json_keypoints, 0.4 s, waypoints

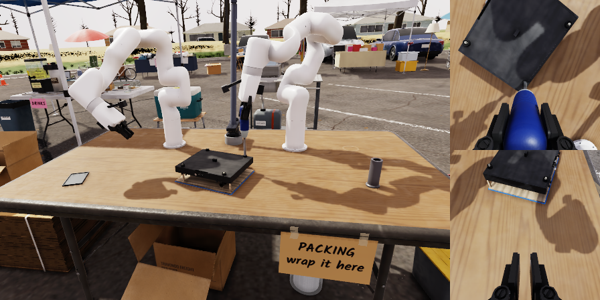R 421 -391 188, -1 71 -71, 100 1 -1, 12. L 363 109 261, 6 -20 -98, -95 -30 0, 36. Camera 1441 247 524, -91 -19 -36, -19 98 -5
{"right": {"points": [421.8, -475.7, 272.7, 404.7, -390.7, 188.2, 436.7, -390.5, 187.9]}, "left": {"points": [355.2, 133.0, 378.7, 336.0, 100.3, 261.5, 389.1, 117.3, 261.3]}}

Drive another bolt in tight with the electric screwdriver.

{"left": {"points": [354.0, 133.4, 371.0, 351.0, 106.9, 253.5, 370.1, 113.0, 253.4]}}
